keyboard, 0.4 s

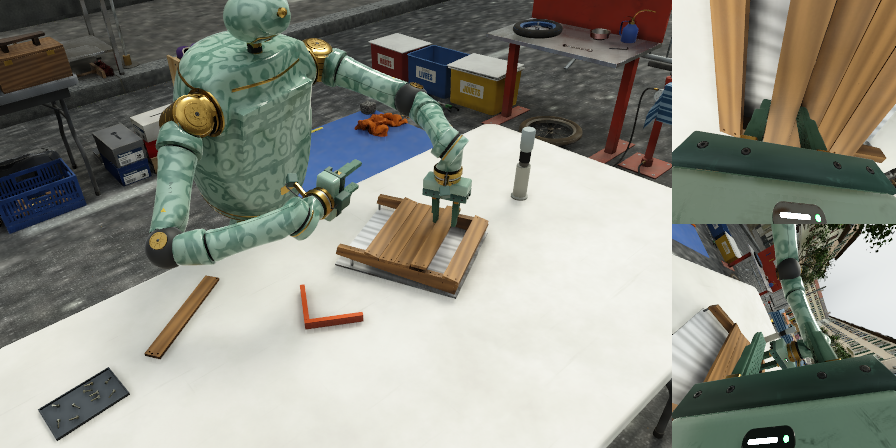R 4 652 1138, 59 0 81, 14 -98 -11, 56. L 232 819 1182, 0 100 0, -89 0 46, 38. Base. Camera 893, -3 57 82, 100 6 0

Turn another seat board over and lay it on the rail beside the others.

L> a1 f6 w1 x8
